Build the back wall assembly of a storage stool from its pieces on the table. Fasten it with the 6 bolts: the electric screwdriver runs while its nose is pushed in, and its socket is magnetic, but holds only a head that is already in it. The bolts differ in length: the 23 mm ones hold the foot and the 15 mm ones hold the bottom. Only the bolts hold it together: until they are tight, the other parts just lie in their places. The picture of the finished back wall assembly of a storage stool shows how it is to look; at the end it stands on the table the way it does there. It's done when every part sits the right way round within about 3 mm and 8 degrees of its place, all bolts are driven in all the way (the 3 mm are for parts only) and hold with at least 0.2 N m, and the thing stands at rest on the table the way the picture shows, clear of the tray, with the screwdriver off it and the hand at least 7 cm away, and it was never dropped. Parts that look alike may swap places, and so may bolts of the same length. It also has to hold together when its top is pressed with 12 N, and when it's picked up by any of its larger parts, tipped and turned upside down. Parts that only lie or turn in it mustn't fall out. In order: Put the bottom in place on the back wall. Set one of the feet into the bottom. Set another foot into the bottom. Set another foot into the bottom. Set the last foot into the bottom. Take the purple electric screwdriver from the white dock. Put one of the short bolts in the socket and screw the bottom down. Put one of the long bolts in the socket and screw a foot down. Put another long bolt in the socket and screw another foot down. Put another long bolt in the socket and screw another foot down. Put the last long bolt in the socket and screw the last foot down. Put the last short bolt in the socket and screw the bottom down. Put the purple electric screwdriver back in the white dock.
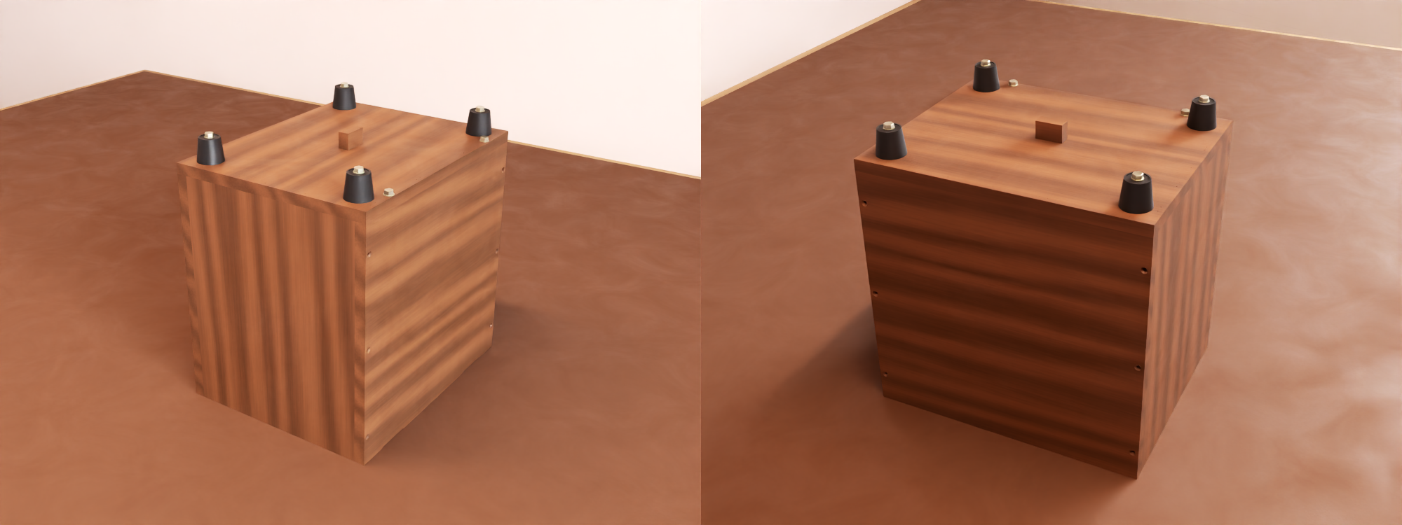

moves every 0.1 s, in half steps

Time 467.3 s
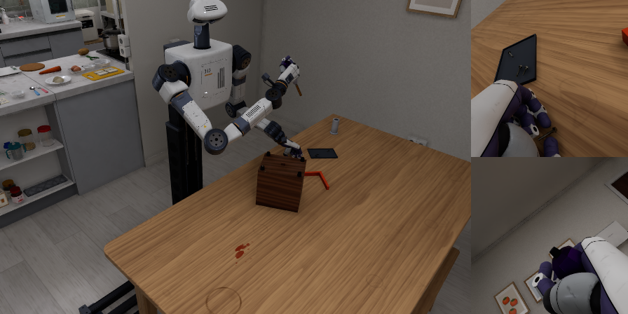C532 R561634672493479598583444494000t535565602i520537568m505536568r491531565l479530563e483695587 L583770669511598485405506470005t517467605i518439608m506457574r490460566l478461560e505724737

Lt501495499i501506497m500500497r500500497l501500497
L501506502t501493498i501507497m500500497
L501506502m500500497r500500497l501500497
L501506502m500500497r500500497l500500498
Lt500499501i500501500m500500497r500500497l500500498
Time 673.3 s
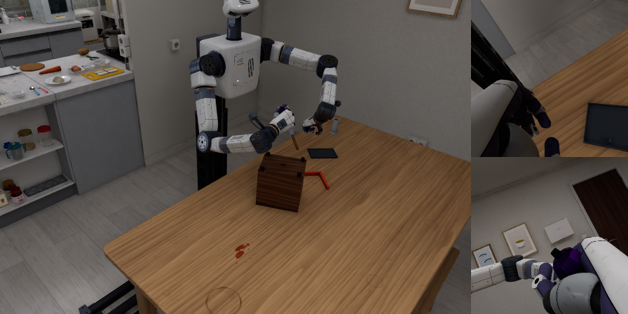C532 R554669612513510599584445494000t535564603i520537568m505536568r491532564l478530562e476712617 L605727667524596514562496421005t518467607i518438608m506456574r490460566l479461559e619654712

Ri500509489 L511536530497556504500
L510536528497558504500e507498514
L511536530496558505500
L512534528496556505500
Rm500510490 L513532529498556505500
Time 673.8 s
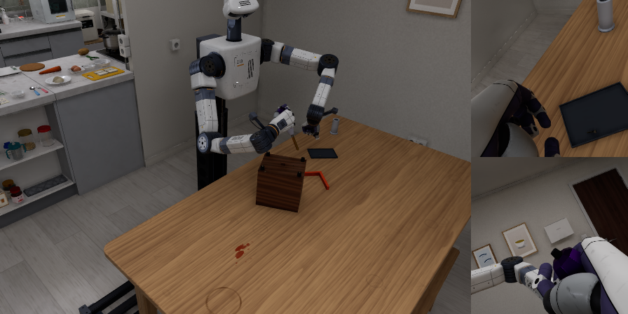C532 R554669612513510599584445494000t535564603i519538568m505536568r491532564l478530562e476713617 L608737674523597497512494401005t518467607i518438608m506456574r490460566l479461559e621654717

Ri501509489 L511534530500556504500
L511534530500556504500
L512536528500554504500e508496523
L510540524500548504500
L508544520500540504500
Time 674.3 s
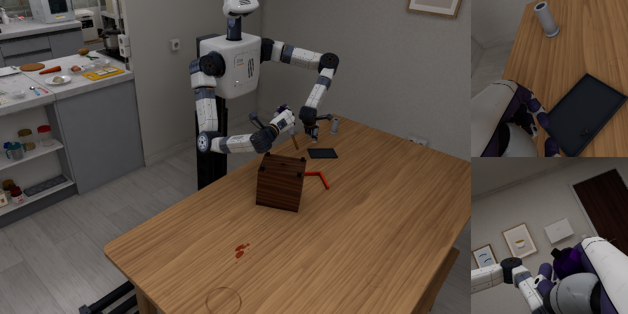C532 R554669612514510599584445494000t535564603i520538568m505536568r491532564l478530562e476713617 L611746680516598488468494406005t518467607i518438608m506456574r490460566l479461559e623655722

L506544515500528504500
Ri502509489 L505540509499518503500e499526512
L503532505500508500500
L502522504
L501510502
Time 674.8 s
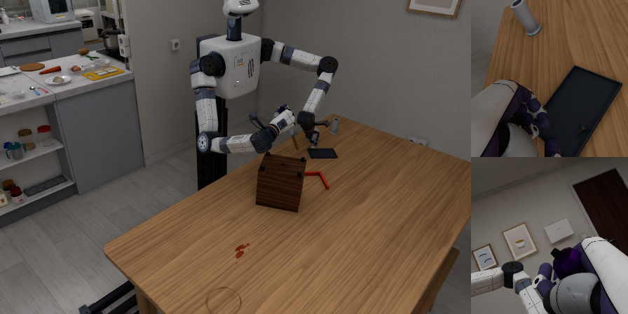C532 R555669612513510599584445494000t535564603i520537568m505536568r491532564l479530562e476713617 L612754682513598487457494410005t518467607i518438608m506456574r490460566l479461559e622659724

L500504500
hold
hold
hold
hold
hold
Ri501509489r498512489
hold
hold
hold
Rr499512488
hold
hold
hold
hold
hold
hold
hold
Rm500509489
hold
hold
hold
hold
Ri500510489
hold
hold
hold
Ri501509489
Rm500510490
hold
hold
hold
Ri502509489r498511487
hold
hold
hold
Rr499512488
hold
hold
hold
hold
hold
hold
hold
Ri501509489
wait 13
Ri500510489
Rm499510490
hold
hold
Ri501509489
hold
hold
hold
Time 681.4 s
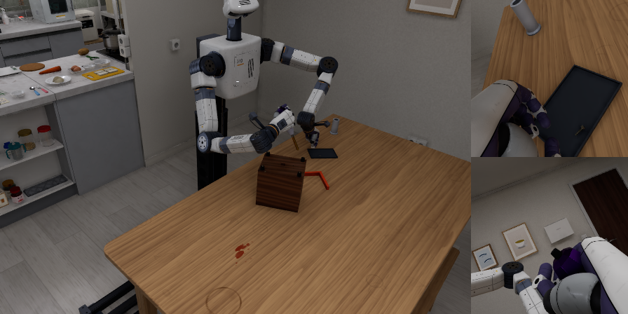C532 R554669612513510599584445494000t535564603i519538568m505536568r491532564l478530562e476713617 L611754682513598487457493410005t518467607i518438608m506456574r490460566l479461559e622660724

Ri502509489 B500506500
B500519500
Rm500509489 B500531500
B500532500
B500522500
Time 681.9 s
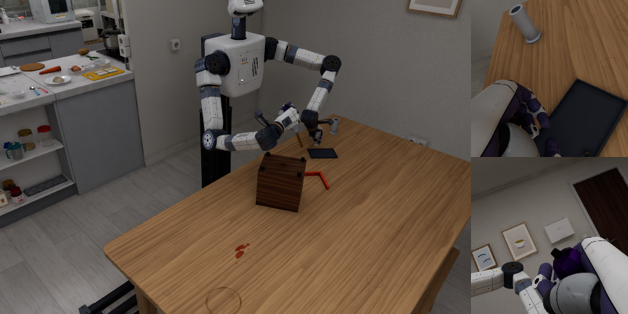C532 R560669618514510599584445494000t535564603i520537568m505536568r491532564l478530562e483713625 L617754688513598487457494410005t518467607i518438608m506456574r490460566l479461559e629660732

L497500499
hold
hold
hold
Rm500510490
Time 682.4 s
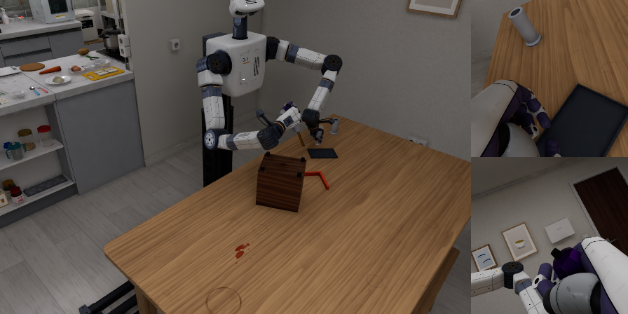C532 R562669620514509599583445494000t535564603i520537568m505536568r491532564l478530562e484713626 L619754690513598487457494410005t518467607i518438608m506456574r490460566l479461559e631660733

hold
hold
hold
Ri501509489
hold
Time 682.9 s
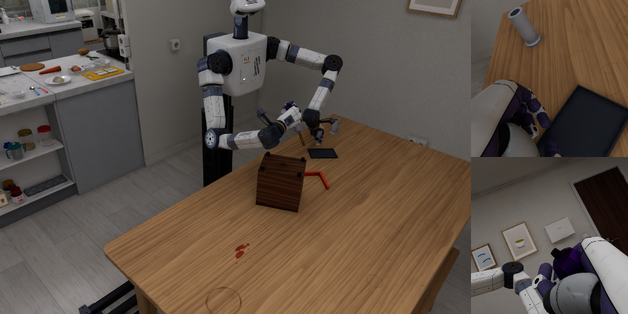C532 R563669621513510599584445494000t535564603i520537568m505536568r491532564l478530562e484713626 L620754691513598487457494410005t518467607i518438608m506456574r490460566l479461559e631660733

hold
hold
Rr499512489
hold
hold
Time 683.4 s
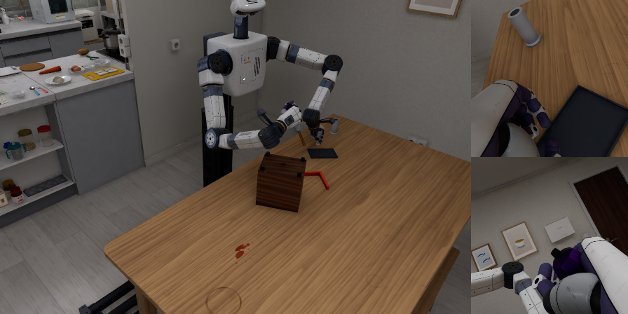C532 R563669621513510599584445494000t535564603i520538568m505536568r491532564l478530562e484713626 L620754691513598487457494410005t518467607i518438608m506456574r490460566l479461559e631660733

hold
hold
hold
L498496496500498500500
L495492491500494500500
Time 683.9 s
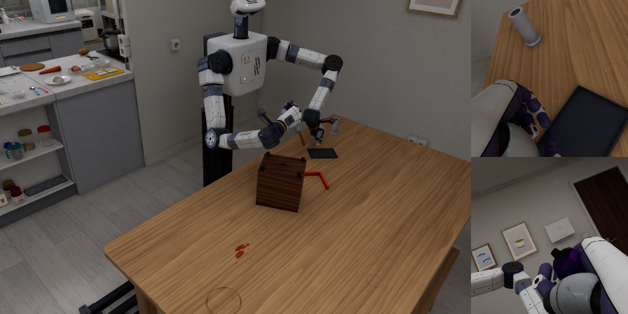C532 R563669621513510599584445494000t535564603i520538568m505536568r491532564l478530562e484713626 L620754691513598487458493410005t518467607i518438608m506456574r490460566l479461559e631660733

L493486481500488500500
Rr499512488 L490482476500482500500
L487482471500478500500
L486486469500476500500
Rr498512488 L486496469500478500500
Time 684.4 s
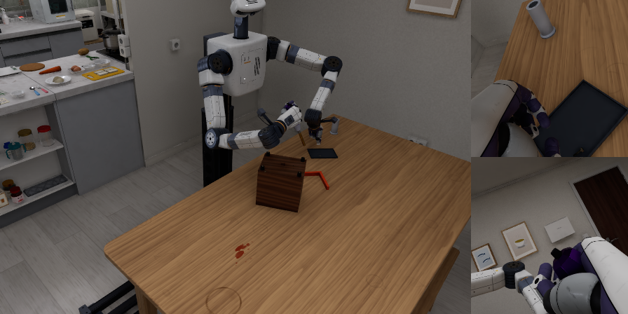C532 R563669621513510599584445494000t535564603i520538568m505536568r491532564l479530562e484713626 L617750684515598489474493404005t518467607i518438608m506456574r490460566l479461559e629660728

L489506474500482500500
L493514481500488500500
L497518490500492500500
L498516496
L500512500
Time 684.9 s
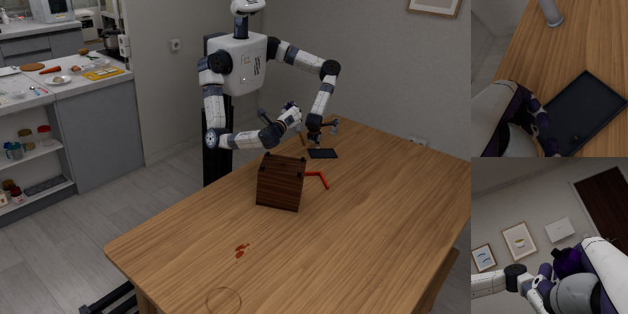C532 R563669621513510599584445494000t535564603i520537568m505536568r491532564l478530562e484713626 L616754680516598491482494402005t518467607i518438608m506456574r490460566l479461559e627664724

Ri500510489 L501506502
hold
hold
L500500500
Ri501509489
hold
hold
hold
Ri502509489r499512487
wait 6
L500502500
L503506501499496498500
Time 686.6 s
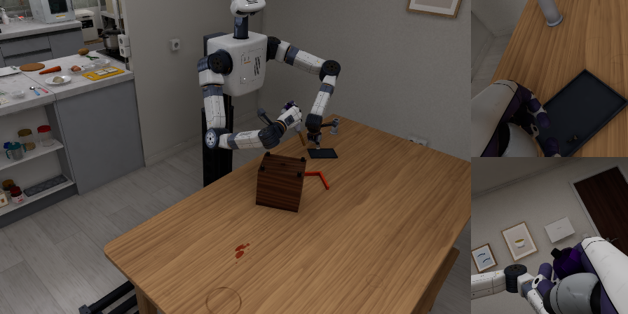C532 R563669621513510599584445494000t535564603i520537568m505536568r491532564l479530562e484713626 L616754681516598491482494402005t518467607i518438608m506456574r490460566l479461559e626664724

L504516500499492498500
Ri501509489 L506530499500486500500
L509542500500484500500
L509546500500482500500
L509546500500484500500
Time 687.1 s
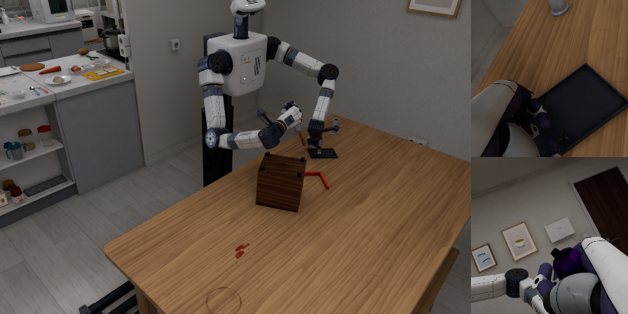C532 R563669621513510599584445494000t535564603i520537568m505536568r491532564l478530562e484713626 L618762681517598493493494400005t518467607i518438608m506456574r490460566l479461559e624670723

L504536500500490500500
L503528501497496499500
L500518500497498499500
L501510502
L500504500500500500500
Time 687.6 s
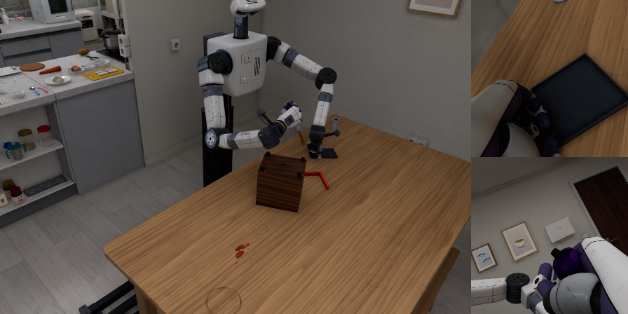C532 R563669621513510599584445494000t535564603i520537568m505536568r491532564l478530562e484713626 L618768681518598493498493400005t518467606i518438608m506456574r490460566l479461559e622674722

hold
hold
Lt499501501
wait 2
Lt499501501
hold
Rr498512488 L500502500t499502502
L500502500500498500500
L499502503500490500500
Rr499512488 L499502503501482502500
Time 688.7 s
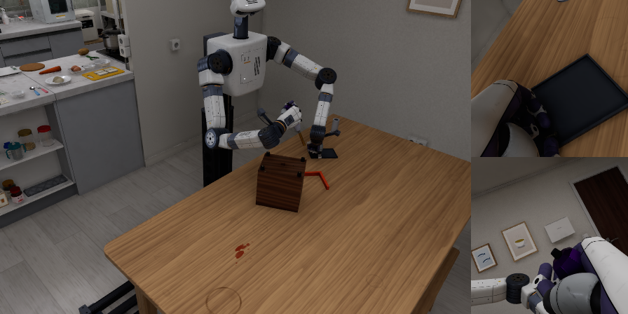C532 R563669621513510599584445494000t535564603i520537568m505536568r491532564l478530562e484713626 L618768681518598493502493400005t517467606i518438608m506456574r490460566l479461559e622674722

L499502503501476502500
L500502504500476500500
L500502504502476499500t501502501
L500502504502476499500t501501501
L500502504500484500500
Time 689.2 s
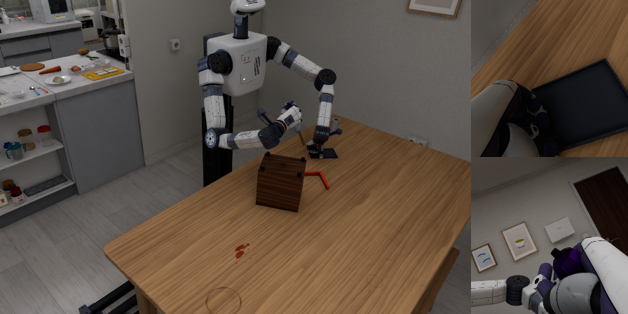C532 R563669621513510599584445494000t535564603i520538568m505536568r491532564l478530562e484713626 L618768681519598497522493403006t517468607i518438608m506456574r490460566l479461559e622676723

hold
Lt501500501
Ri500509489 Lt501500500
Lt501500500
hold
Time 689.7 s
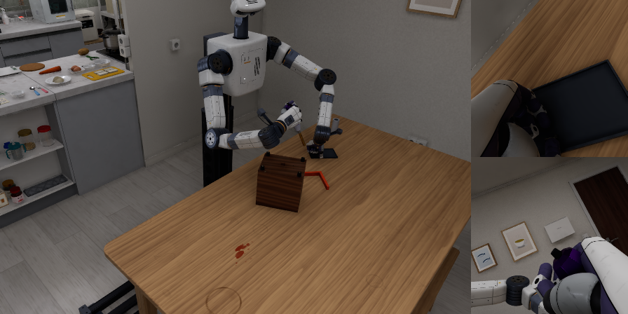C532 R563669621513510599584445494000t535564603i519538568m505536568r491532564l478530562e484713626 L618769682519598497523493403006t518468607i518438608m506456574r490460566l479461559e622676724

L500504500t500499500
Ri501509489 L500506500t499498499i500501500
Lt500498499i501503499r500500499
Lt500496498i501505498m500500497r500500497l500500498
L500506500t500493497i501507497
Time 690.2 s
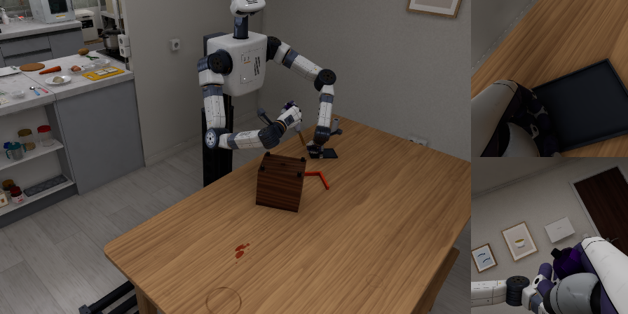C532 R563669621513510599584445494000t535564603i520538568m505536568r491532564l478530562e484713626 L618769682519598497523493403000t518464605i519442606m506456572r490460564l479461558e622676723

Lm500500497r500500497l501500497
L500504500t500496499i500504499m500500497r500500497
L500506500i500502500m500500497r500500497l501499498
Ri502509489 Lt500502501i500499501m500500497r500500497l500500498
Li500499502m500500497r500500497l500500498
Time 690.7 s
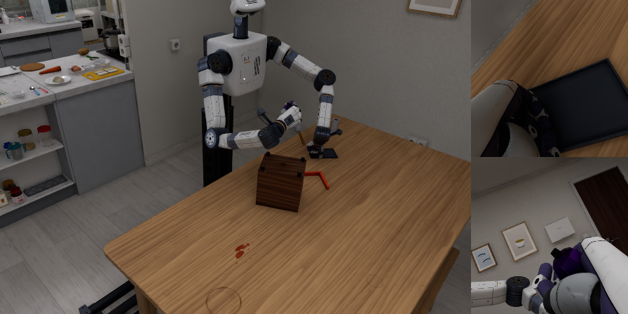C532 R563669621513510599584445494000t535564603i520538568m505536568r491532564l478530562e484713626 L618770682519598498523493403000t518461604i519446605m506456567r490460560l479460555e622677723

Lt500503502i500497502m500500499r499499499l499499499
Rl499509485 L500508500t500503502i499496502m500500501r499499501l500499501
Lm500500504r500500503l500500503
Lt499501501i499499502m500500504r500500504
Lt500498500i500501501m500500502r500500502
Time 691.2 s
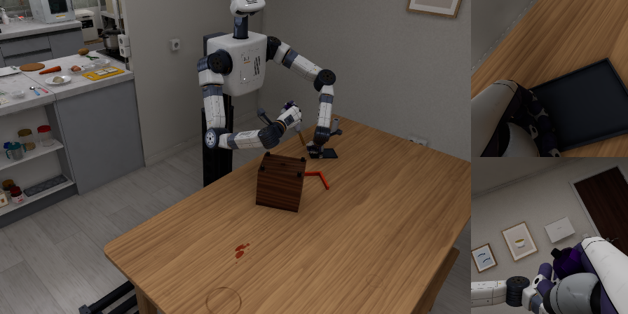C532 R563669621513510599584445494000t535564603i520537568m505536568r491532564l478530562e484713626 L618769682519598498523493403000t518462605i519445606m507456570r490459563l479460557e622677723

Ri501509489l500509485 Lt500496499i500503500m500500498r500499498l500500498
L500508500t501494498i501505499m500500497
Lm500500497r500500497
Lt501495498i501505499m500500497r500499497l501499498
Lm500500497l501499498
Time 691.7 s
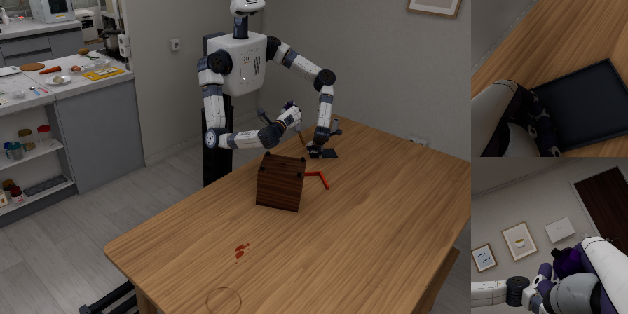C532 R563669621513510599584445494000t535564603i520538568m505536568r491532564l478530562e484713626 L618769682519598498523493403000t518459605i520446606m507456566r490458559l479459553e621677723

Li500505498m500500497r500499497l500499498
Lt500494497m500499498l500499498
Li501506498r500499498
Lt500495498i501505498m500499499
L500504500t500496498
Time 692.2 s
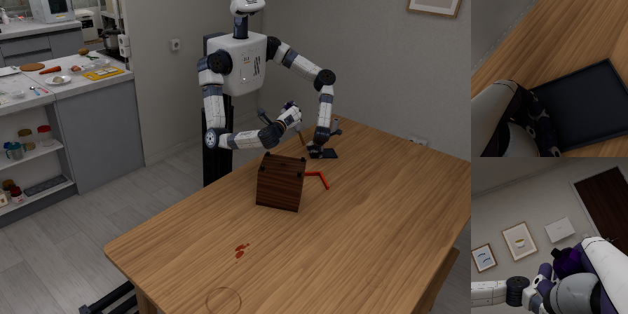C532 R563669621513510599584445494000t535564603i520538568m505536568r491532564l478530562e484713626 L618769682519598498523493403000t518459605i519446606m507455563r490457556l478458551e622677723

L502500499i501504498
L502496499
L502490499t500497499
Rl500509484 L500484500i500503499
Rm500509489 L498478501
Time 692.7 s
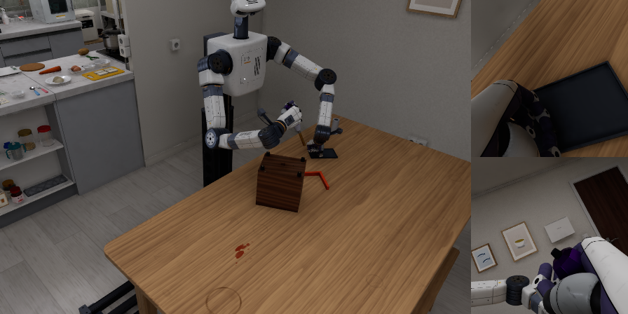C532 R563669621513510599584445494000t535564603i520537568m505536568r491532564l479530562e484713626 L618767682519598497523493403000t518460605i519446607m507455563r490457556l478458551e622676724

L498476501
L500474500t500496498i501504498
L500474500
L501476502
L500484500i500504498
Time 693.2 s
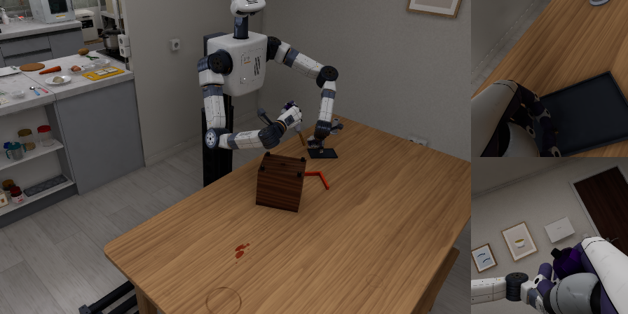C532 R563669621513510599584445494000t535564603i520537568m506536568r491532564l479530562e484713626 L618761682519598497523493403000t518459606i520446607m507455563r490457556l478458551e624672725

hold
hold
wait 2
Ri500509489m500510490
hold
Lt501497499
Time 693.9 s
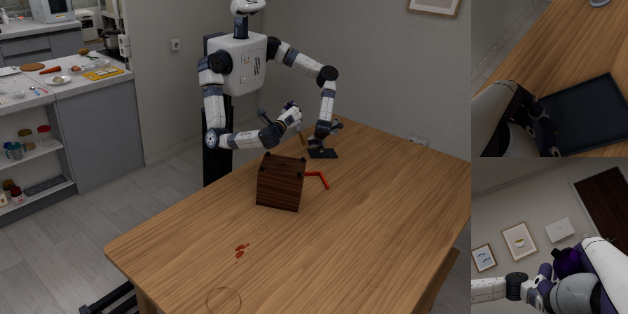C532 R563669621513510599584445494000t535564603i519538568m506536568r491532564l479530562e484713626 L618761682519598497523493403000t518459606i519446607m507455563r490457556l478458551e625672725

Ri501509489
hold
Lt500497498
hold
hold
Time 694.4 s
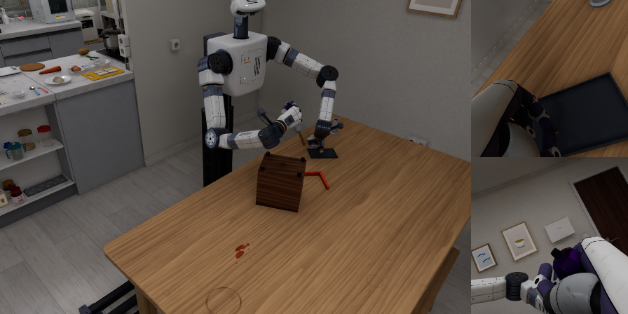C532 R563669621513510599584445494000t535564603i520538568m506536568r491532564l479530562e484713626 L618761682519598497523493403000t518460606i519447607m507455563r490457556l478458551e625672725

hold
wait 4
Li501504497
Ri502509489
hold
Lt500497499
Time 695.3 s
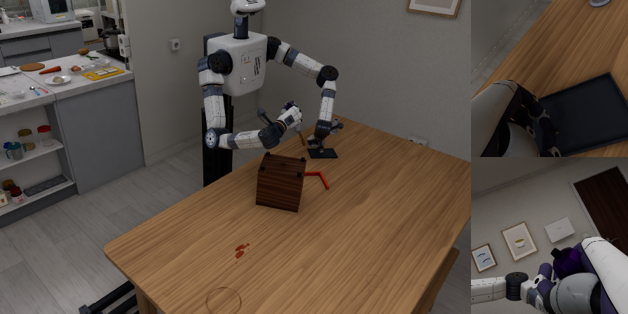C532 R563669621513510599584445494000t535564603i520537568m506536568r491532564l479530562e484713626 L618761682519598497523493403000t518460606i519447607m507455563r490457556l478458551e625672725

Rm499510490
Ri501509489
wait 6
Rr498512489
Rm500510490
hold
hold
hold
hold
Rr499512488l501509485
hold
hold
R499500503 L501500502500498500500
R500504509496498500500 L501500502502496499500
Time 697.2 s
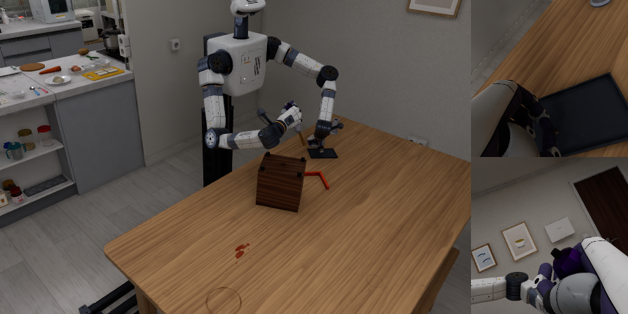C532 R563669621513510599584445494000t535564603i520538568m505536568r491532564l479530562e484713626 L618761682519598498524493403000t518460606i519447607m507455563r490457556l478458551e625672725

R503512519492496497500l500509485 L503498501501492497500
R506524533488494495500 L507498501500488496500
R507534548484492495500 L512498501499482494500
R509544565479490495500m500509489 L515498503500474491500
R512552575476488492500 L517498502501466488500
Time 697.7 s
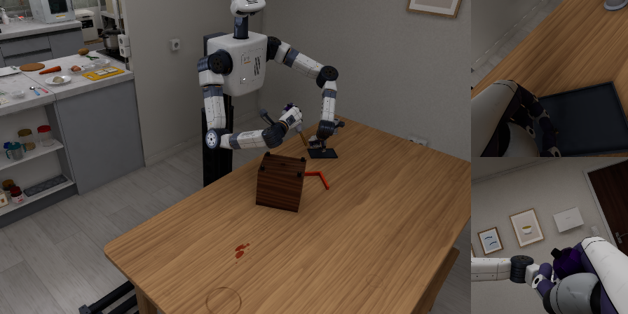C532 R564678632507521597582443506000t535564603i520538568m505536568r491532564l479530562e484715629 L621760682525597501538492408000t518460606i519447607m507455563r490457556l478458551e624672726

R512558579473486492500 L520496503502462486500
R511558582471486492500 L522494504501458484500
R513560586471486492500 L523494506501456484500e503496501
R514558587473486492500l499509485 L523494506502454486500
R512558588472486490500 L522494507503454485500
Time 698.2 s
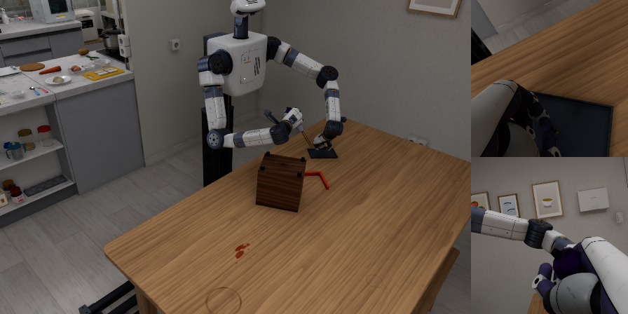C532 R567692651499540592576441527000t535564603i520538568m505536568r491532564l479530562e485719637 L626759684534593512565486425000t518460606i519447607m507455563r490457556l478458551e625673726

R511558587472486490500i500509489 L520494508503454485500
R511558587471486492500e497504506 L518494509505454484500
R511560587471486492500r498511487e496502500 L516494510506454486500
R510564585471486492500i501509489 L515494510506454486500
R510564585473486492500e504504512 L515494510507454487500
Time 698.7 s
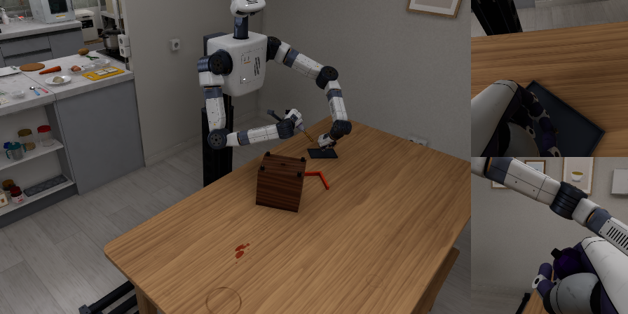C532 R570710674491562578566445551000t535564603i520538568m505536568r490532564l478530562e486721640 L631757687537587533589478459000t518460606i519447607m507455563r490457556l478458551e625673727

R512560588472486490500e505498497 L514496509507454487500
R512558588472486490500m500510490l500509484 L513496507507454487500
R511558587472486490500e515494494 L513494507507454487500
R511560587473486492500e521494496 L512494510510454488500
R510562585473488492500r499512488 L512494510510456488500
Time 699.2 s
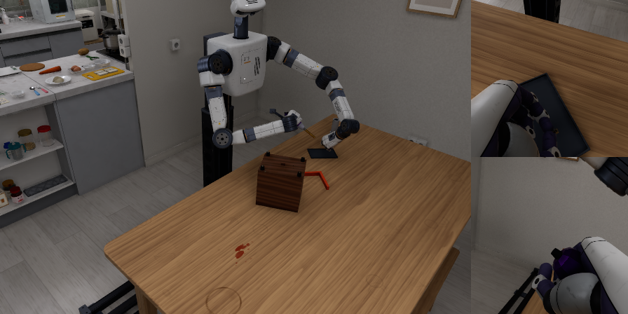C532 R572726696486578561555455570000t535564603i520538568m506536568r490532564l478530562e489720641 L634756690528580552595470494000t518460606i519447607m507455563r490457556l478458551e625674728

R510564587472488490500 L512494510511454490500
R510560587472486490500 L510494511511454490500e502496504
R510560587472486490500 L510494511511454490500
R512558588473486492500i502509489 L509494509511454492500
R510554580475488491500 L509494509512456494500
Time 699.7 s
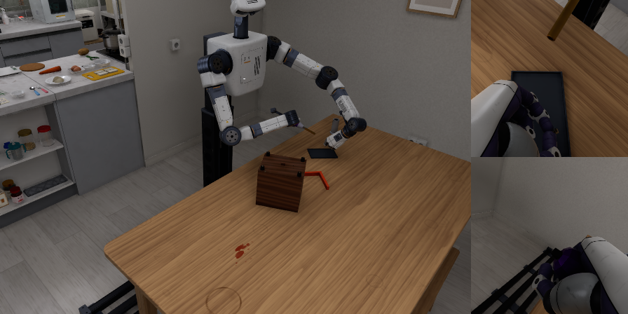C532 R575742717486590540542469585000t535564603i520538568m506536568r491532564l478530562e498721649 L636754693510573568588461528000t518460606i519447607m507455563r490457556l478458551e625674729

R510546567479490491500 L508494507514456493500
R507540553483492493500 L508494507514454493500
R505526536488496495500 L505494506514454493500
R502516521491498496500 L507494505515454494500
R500506509i501509489l500509484 L507494505516456496500
